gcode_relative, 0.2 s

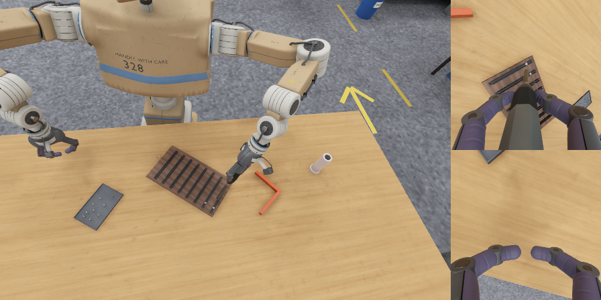R 368 -299 850, -1 0 -100, 44 -90 0, 11, tips 0 -14 130, 0 14 131. L 469 304 934, 27 -33 -90, 56 -71 43, 23, tips 0 19 145, 0 -21 146. Base. Camera 767 186 1637, -49 11 -86, 1 99 12

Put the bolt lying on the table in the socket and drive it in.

T1 G91 G1 X0.2 Y-0.4 Z-0.2 A0.1 B0.0 C0.0 S12.0
T2 G91 G1 X0.1 Y-0.4 Z0.1 A0.0 B0.0 C0.0 S7.9
M100 (base) 7.0 -39.6 5.4
